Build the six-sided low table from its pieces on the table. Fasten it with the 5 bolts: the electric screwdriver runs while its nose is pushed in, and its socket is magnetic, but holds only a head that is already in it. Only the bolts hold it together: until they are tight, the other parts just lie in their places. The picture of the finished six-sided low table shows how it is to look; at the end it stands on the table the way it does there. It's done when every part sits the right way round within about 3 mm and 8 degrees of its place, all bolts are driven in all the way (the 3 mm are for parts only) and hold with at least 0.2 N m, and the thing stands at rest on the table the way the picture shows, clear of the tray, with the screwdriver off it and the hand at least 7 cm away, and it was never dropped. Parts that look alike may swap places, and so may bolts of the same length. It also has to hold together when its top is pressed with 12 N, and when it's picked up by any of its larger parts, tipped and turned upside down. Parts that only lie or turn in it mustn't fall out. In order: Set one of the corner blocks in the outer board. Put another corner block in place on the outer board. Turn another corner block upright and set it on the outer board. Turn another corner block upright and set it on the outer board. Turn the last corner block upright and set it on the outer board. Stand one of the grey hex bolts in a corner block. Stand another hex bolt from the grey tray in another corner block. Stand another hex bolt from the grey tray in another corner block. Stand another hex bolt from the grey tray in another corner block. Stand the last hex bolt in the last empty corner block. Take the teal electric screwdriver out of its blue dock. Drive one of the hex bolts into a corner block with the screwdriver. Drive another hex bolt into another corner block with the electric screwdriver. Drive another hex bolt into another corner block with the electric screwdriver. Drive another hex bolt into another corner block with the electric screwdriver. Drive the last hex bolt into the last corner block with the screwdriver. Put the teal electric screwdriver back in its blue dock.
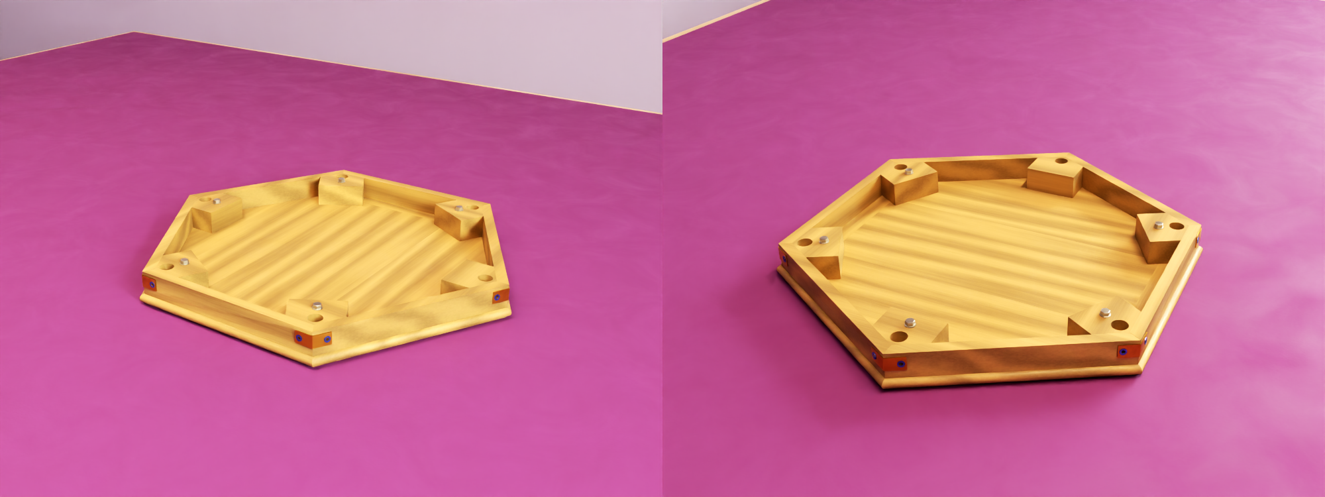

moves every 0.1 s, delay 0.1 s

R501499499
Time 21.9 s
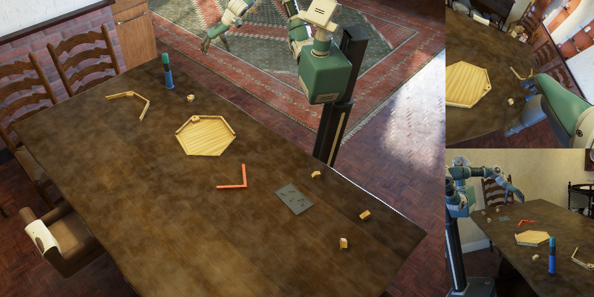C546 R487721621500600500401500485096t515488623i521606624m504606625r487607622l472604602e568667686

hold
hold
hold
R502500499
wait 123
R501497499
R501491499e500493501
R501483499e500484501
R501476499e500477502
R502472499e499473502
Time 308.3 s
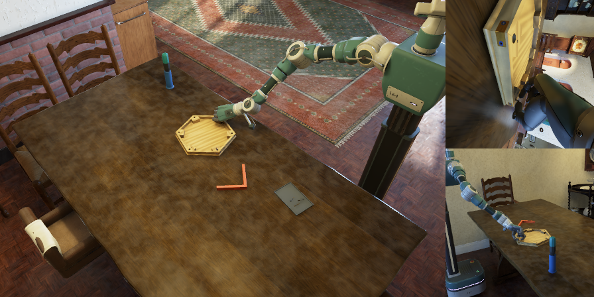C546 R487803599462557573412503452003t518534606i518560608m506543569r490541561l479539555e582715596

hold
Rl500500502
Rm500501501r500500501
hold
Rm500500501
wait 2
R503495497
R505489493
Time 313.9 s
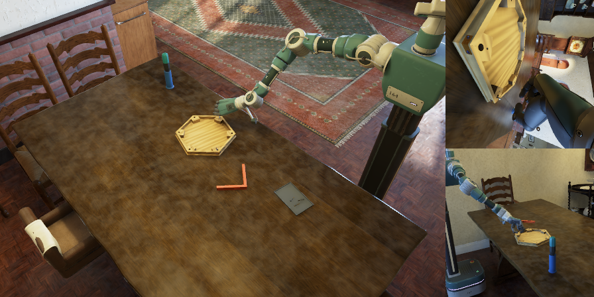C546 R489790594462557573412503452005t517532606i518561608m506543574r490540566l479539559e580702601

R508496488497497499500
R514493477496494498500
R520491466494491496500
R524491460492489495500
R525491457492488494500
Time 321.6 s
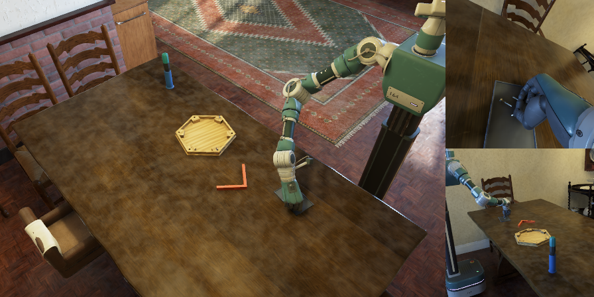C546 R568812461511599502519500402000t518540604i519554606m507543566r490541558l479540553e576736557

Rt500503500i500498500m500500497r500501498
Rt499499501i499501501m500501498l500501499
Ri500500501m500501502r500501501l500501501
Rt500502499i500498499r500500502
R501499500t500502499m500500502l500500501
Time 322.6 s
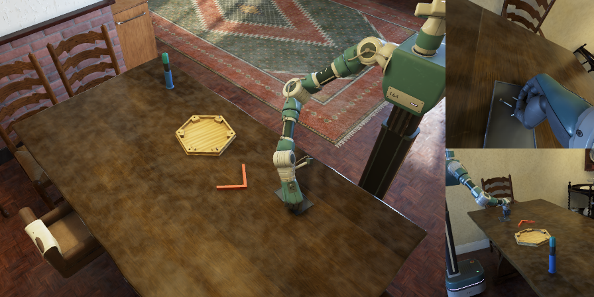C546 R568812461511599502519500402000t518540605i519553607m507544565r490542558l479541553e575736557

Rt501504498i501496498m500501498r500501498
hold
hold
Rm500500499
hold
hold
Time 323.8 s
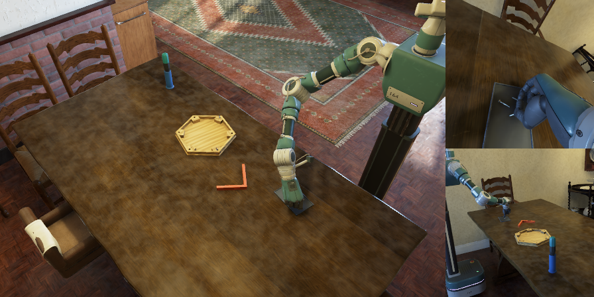C546 R568808461511599502519500402000t518540605i519553607m507545563r490543556l478542551e575735558

R481484521
R474488529
R472491532
R472492533
R472491532
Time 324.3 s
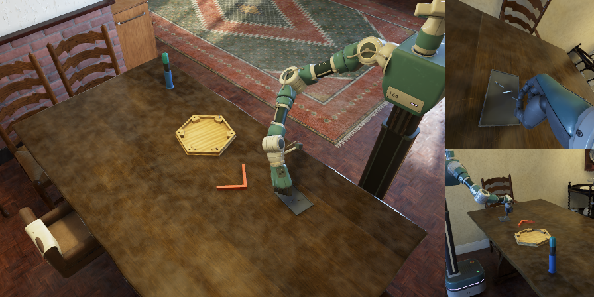C546 R554801476511599502519500402000t518540605i519553607m507545563r490543556l478542551e572727569

R474491530
R476492528
R480494523
R484495519
R491496511
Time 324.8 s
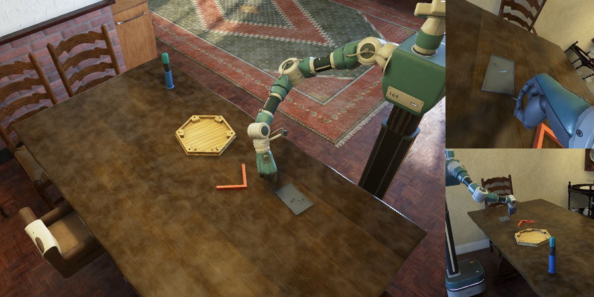C546 R543798489511599502519500402000t518540605i519553607m507545563r490543556l478542551e572723575

hold
hold
hold
hold
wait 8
R495497502500502501500
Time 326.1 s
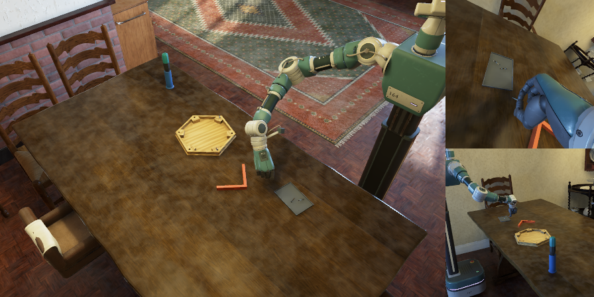C546 R541797491511599502519500402000t518540605i519553607m507545563r490543556l478542551e572722576

R485491506500505503500
R477485510500508504500
R473483512499509505500e496485510
R471482512499510506500
R470482512500510506500
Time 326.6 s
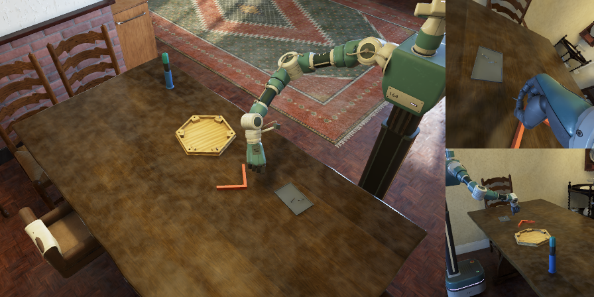C546 R528790496503600500505500400000t518540605i519553607m507545563r490543556l478542551e570716580

R471482512500510506500
R471482512501510506500
R471481512501510506500
R470482511501510506500
R471484513501510506500
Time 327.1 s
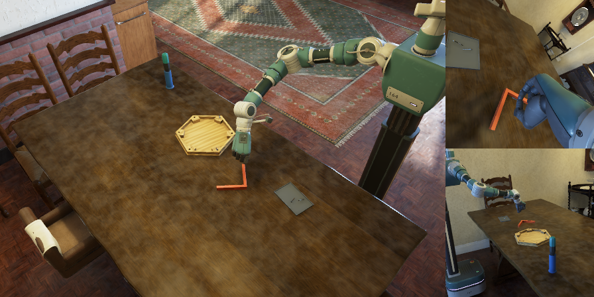C546 R513782501494600501489501401000t518540605i519553607m507545563r490543556l478542551e569711583

R473485514501510506500
R476487515501510506500
R480490516501510506500t501505498
R484492515502511505500
R489494512502510505500
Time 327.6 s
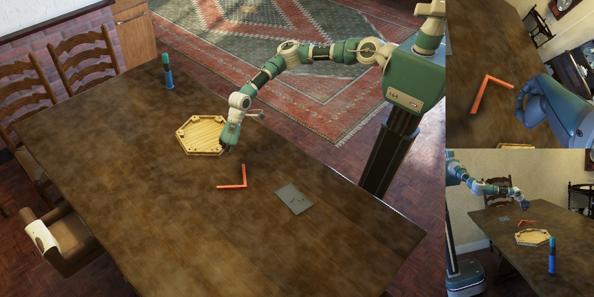C546 R499775510484599506468501405000t518540605i519553607m507545563r490543556l478542551e569706586

R491495510502510506500
R492497511503510506500
R493497512503510505500
R494497512503510505500
R494497513503510505500
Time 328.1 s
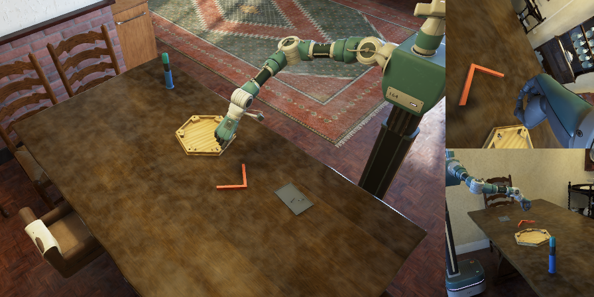C546 R493774517477596514451501413000t518541606i519553607m507545563r490543556l478542551e570703588

R495497512503510505500
R495498513503511505500
R495499513503510505500
R495499513504510505500
R495499513504510504500
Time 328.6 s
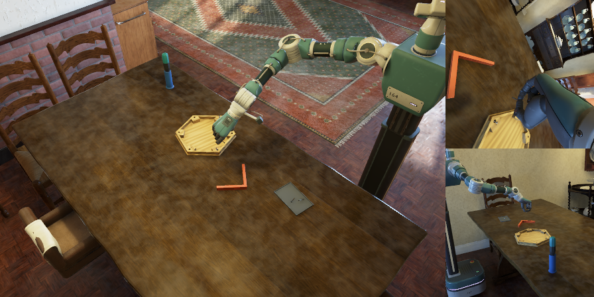C546 R489773524472593524436501423000t518541606i519553607m507545563r490543556l478542551e571703590

R495500513504510504500
R494499513504510504500
R495499513504510504500
R495500513505510504500
R496500512505510504500
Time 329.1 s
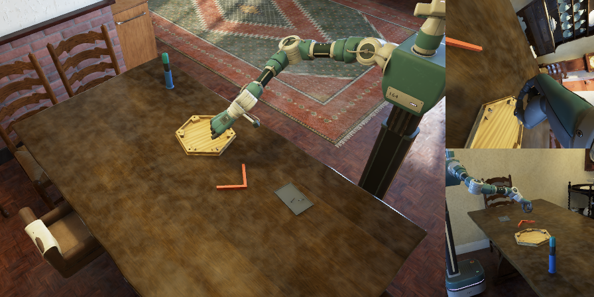C546 R486773532472589536423502437000t518541606i519553607m507545563r490543556l478542551e571705589

R496500512505510503500
R496500513505510503500
R497501512505510503500
R498501511505510503500e497505492
R498501511505510503500
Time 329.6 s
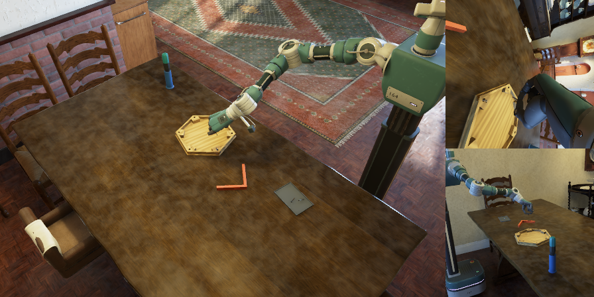C546 R484774539476584549412502452000t518541606i519553607m507545563r490543556l478542551e570708586

R499502511505510503500
R501503511505510502500i500497498
R501502512506510502500
R502503512506510502500
R503505514505510502500
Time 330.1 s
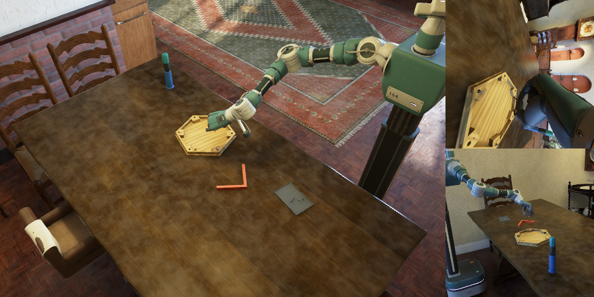C546 R483775545482578560405502469000t518541606i519553607m507545563r490543556l478542551e570711582

R505507518505510502500
R508509519506510501500
R511510519506510501500
R513511518506510501500
R516512516505510501500
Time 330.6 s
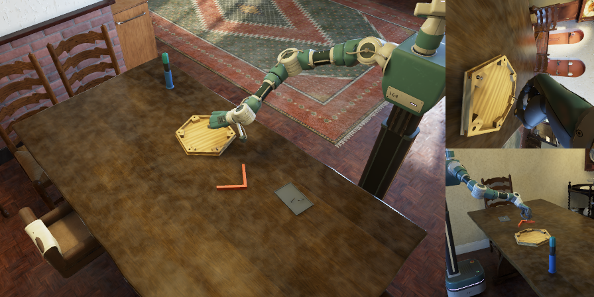C546 R487780555493571570401502487000t518541606i519553607m507545563r490543556l478542551e570715581

R517513515505510501500
R518514516506510500500
R517514515506510500500
R516513514506510500500
R514511513505510499500
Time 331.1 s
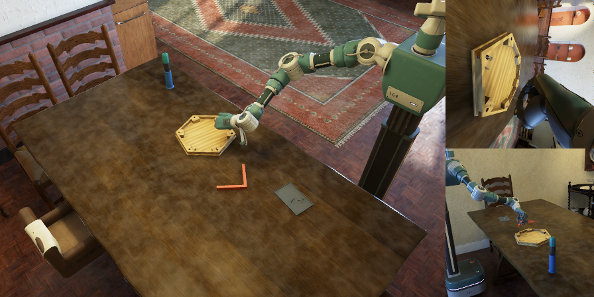C546 R496787564506564577400502506000t518541606i519553607m507545563r490543556l478542551e572720579

R513511511505509499500
R512510510505509500500
R511510509504507500500
R510511509502505499500
R510513509501502499500
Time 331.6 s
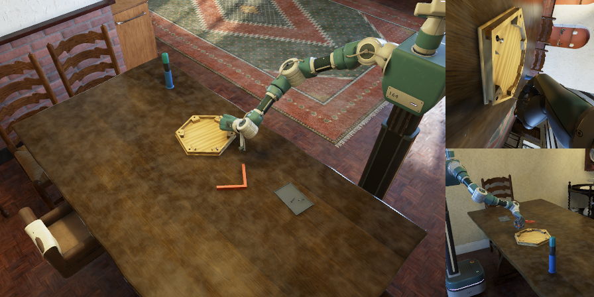C546 R502793569518558579402502520000t518541606i519553607m507545563r490543556l478542551e573724576

R508514507
R505514503
R502510500
R501504499
hold
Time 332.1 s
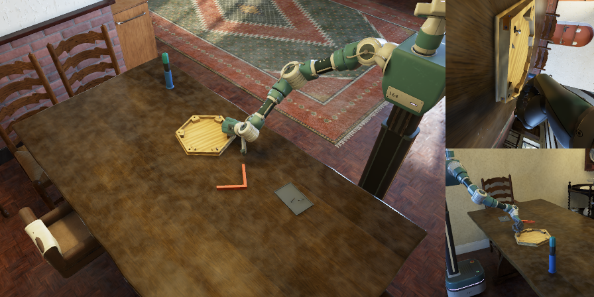C546 R504800571518558579402503520000t518541606i519553607m507545563r490543556l478542551e574727574

hold
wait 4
Ri501497499
hold
Rt500505497
R502500500
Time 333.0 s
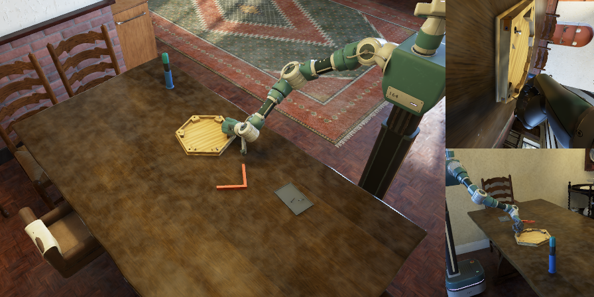C546 R504799571518558579402503520000t518541606i520553607m507545563r490543556l478542551e574727574

R502502499
R502503498
R501503497i500496498
R501503498
R501503498
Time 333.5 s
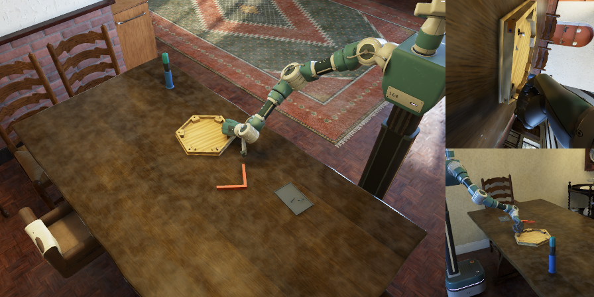C546 R504801570518558579402503520000t517541606i519553608m507545563r490543556l478542551e574728573

R502503498
R502504498
R501503498
hold
R501499500
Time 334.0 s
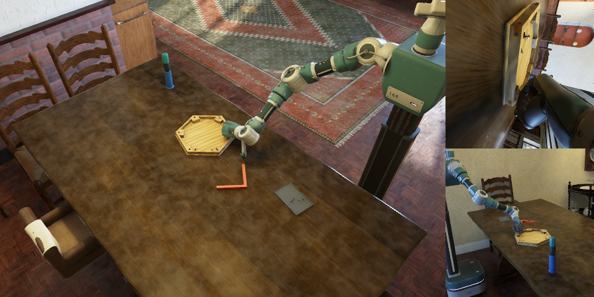C546 R504803569518558579402503520000t517541606i519553608m507545563r490543556l478542551e575729571

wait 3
Rt501504498i501497499
Rt500501500i500499500
Rt500499500i500501500
Rt500498500
Rt500497500i500503500
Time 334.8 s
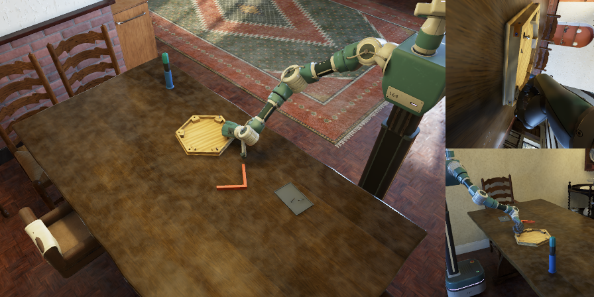C546 R504803569518558579402503520000t517541606i519554608m507545563r490543556l478542551e575729571

Rt500494500i499506500m500499504r500499502l500499501
Rt500494500i499507500m500498507r500499505l500499504
Rt500495500m500499508r500499505l500499505
Rm500500506r500499505l500499505
Rm499500505r500499505l500499504
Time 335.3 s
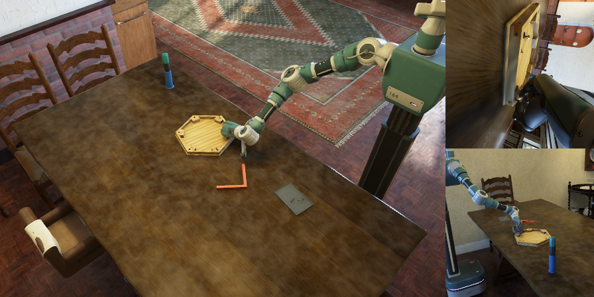C546 R504803569518558579402503520004t517534606i518561608m507543570r490542561l478541555e575729571

Rr500498504l500499503
Rr500499503
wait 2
Rt500499501
hold
R501498499
R500492495
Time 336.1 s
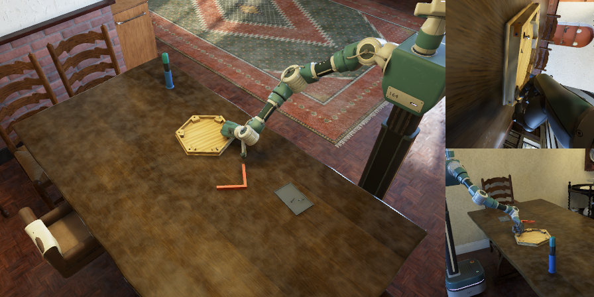C546 R504803569518558579402503520005t517532607i518562608m506543574r490540566l478539559e575729571

R500484491e494493500
R500477490
R500474492
R500476495
R500480497
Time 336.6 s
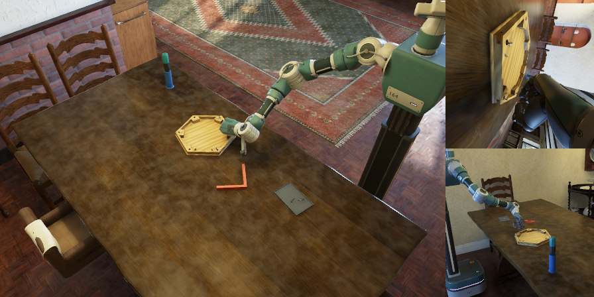C546 R503792565518558579402503520006t517532607i518562608m506543574r490540566l478539559e572724574

R501489498
hold
hold
R501499500
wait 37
R502499499
R505497495499497500500
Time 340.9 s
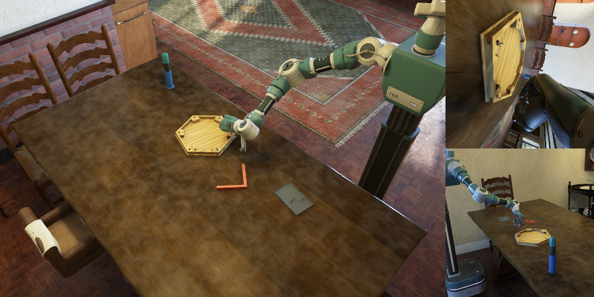C546 R503790565518558579402503520006t517532607i518562608m506543574r490540566l478539559e572723574

R509496488497493501500
R512495483495489501500
R515494479493486501500
R518493476492484500500
R519493474492483500500
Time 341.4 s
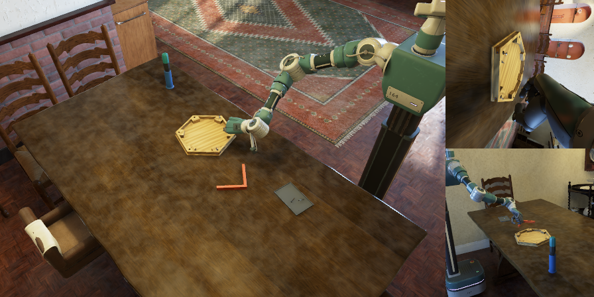C546 R508788555501566575400503499006t517532607i518562608m506543574r490540566l478539559e574719583

R519494472492483499500
R520494470492483499500
R521495468492483498500
R522495467492483498500e500489508
R520496471492483497500
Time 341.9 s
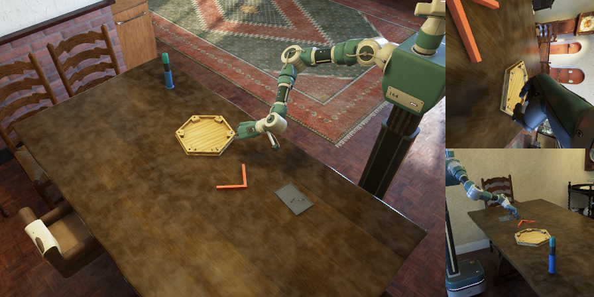C546 R518786538480576562406502467006t517532607i518562608m506543574r490540566l478539559e575714589

R516497476492483496500
R515498479492483496500
R515498479492482496500
R515498478493482495500
R516499476493483495500
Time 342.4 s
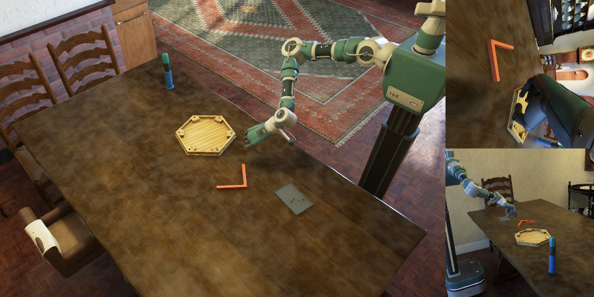C546 R524785526470584545419502441006t517532607i518562608m506543574r490540566l478539559e576708593

R517499474494483495500
R517498474494482494500
R516498474494482494500
R516499474494483493500
R516499474495483493500
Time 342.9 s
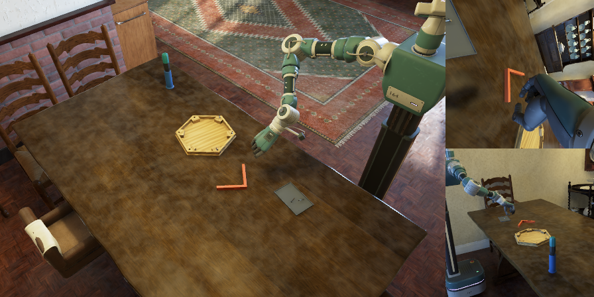C546 R533785510468592523445502417006t517532607i518562608m506543574r490540566l478539559e575705594

R516498474496482493500
R516499474496482493500
R516500475496483492500
R514501476497483492500
R513503477498483492500
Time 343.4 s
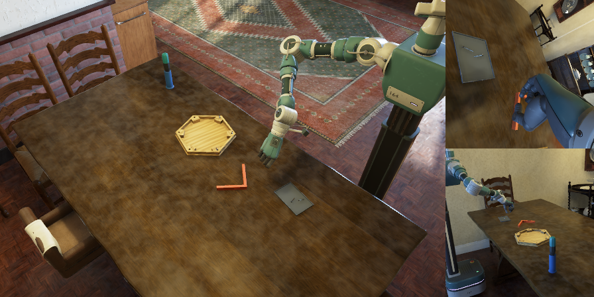C546 R541785496476597508474502403006t517532607i518562608m506543574r490540566l478539559e573706591

R513505477498483492500
R513506477498483492500
R515509473499483492500
R518513469500483492500
R519518468500483492500
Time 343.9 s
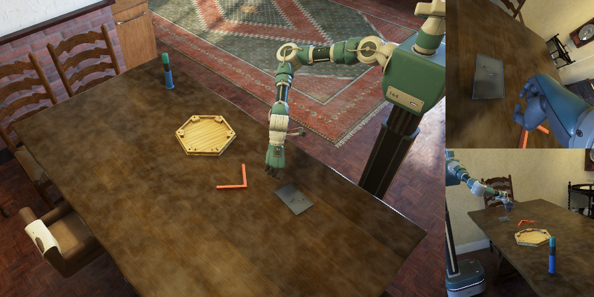C546 R547789484488599501502501400006t517532607i518562608m506543574r490540566l478539559e569709583

R518521469501483492500
R516521471501483492500
R516522473502483493500
R515521475502483493500
R514520476502484494500
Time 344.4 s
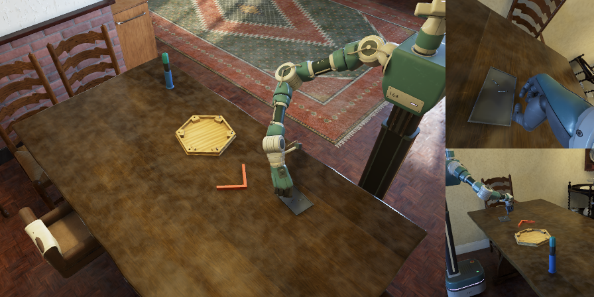C546 R556801468502600502533501406006t517532607i518562608m506543574r490540566l478539559e566721564

R512516479502487495500
R510513484502490496500e502509469
R506508491501494498500
R503503497
R502500500500500500500
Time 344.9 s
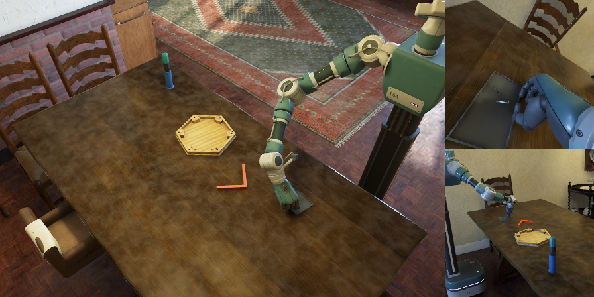C546 R561808460509599506550501413006t517532607i518562608m506543574r490540566l478539559e567728547

hold
hold
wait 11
R503500504500499500500
R507501510500498500500
R510502513500497500500
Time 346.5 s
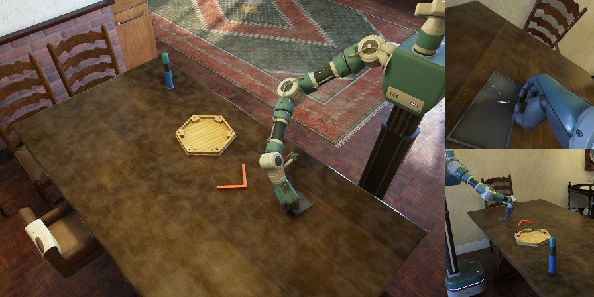C546 R561808461509599506551500414006t517532607i518562608m506543574r490540566l478539559e568728549

R510503513500496500500
R507504510500497500500
R505506506
R503507503
R502506501
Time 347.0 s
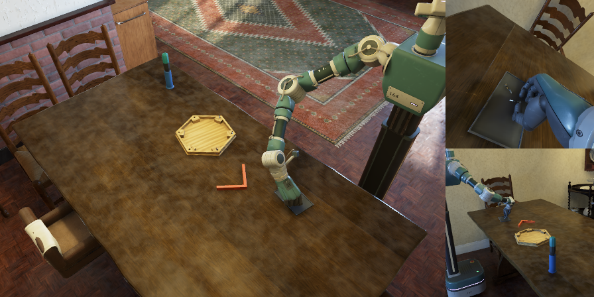C546 R565811466509599506554500416006t517532607i518562608m506543574r490540566l478539559e569729552

R502503500
R502501500
hold
Rt500501500
R501500500
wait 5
R501501500
Rt500502499i500497499r500500499
R501500500t501504498i501495498m500500497r500500497l501500498
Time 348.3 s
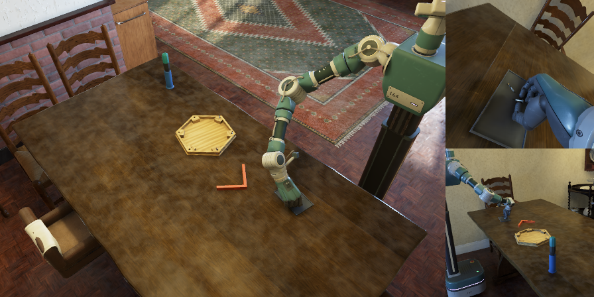C546 R565812467509599506554500416004t518533606i518562607m506543574r490540566l478539559e569730551

Rt501505498
Ri501496498m501500497r500500497l501501497
R502500500t500503499m501500497r500500497
R501499500i500498500m500500497r500500497l500500498
R501499500m500500497r500500497l500500498
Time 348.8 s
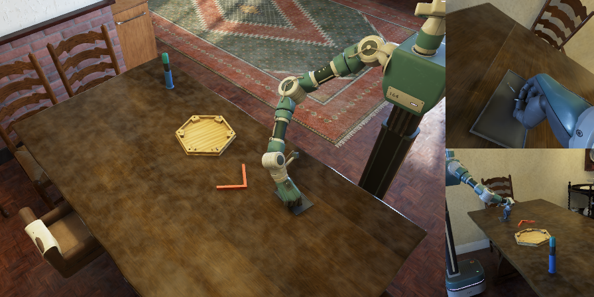C546 R565812467509599506554500416000t518539604i519556605m507543569r490540562l479540556e569730551

Rt500501500i500498500m500500497r500500497l500500498
Rt500502500i500498500m500500497l500501498
Ri500498500m500500497r500501497l500501498
Rm500501498l500501498
hold
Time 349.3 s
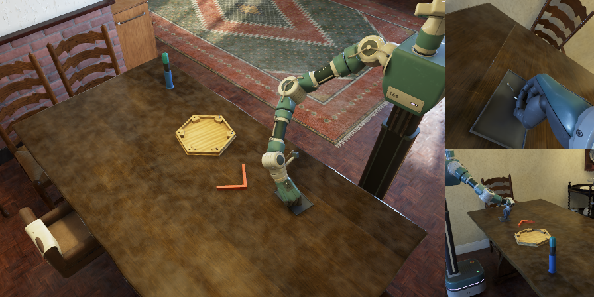C546 R565812467509599506554500416000t518540604i519554606m507543564r490541557l479541552e569730551

Rt500502499i500498499m500502499r499501499
R501499500
Rt500503499i501497499m500501499r499502499
hold
hold
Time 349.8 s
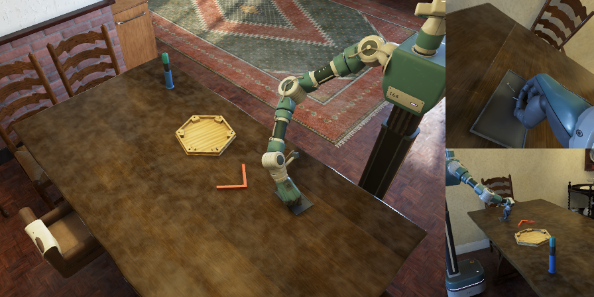C546 R565812467509599506554500416000t518541604i519554606m507545563r490542556l478541552e569730551

Rt500503499i500497499l500500499
hold
Rt500504499
Ri501496498
hold
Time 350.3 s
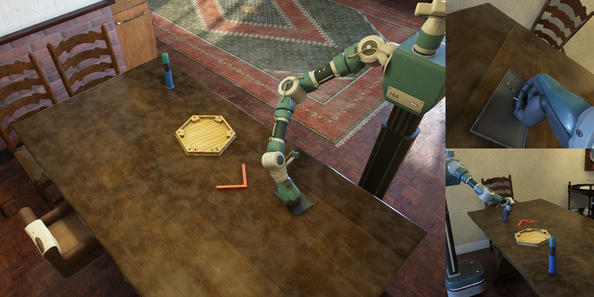C546 R565812467509599506554500416000t518541605i519554607m507545563r489543556l478541551e569730551

hold
hold
hold
hold
R501499500
R501495500
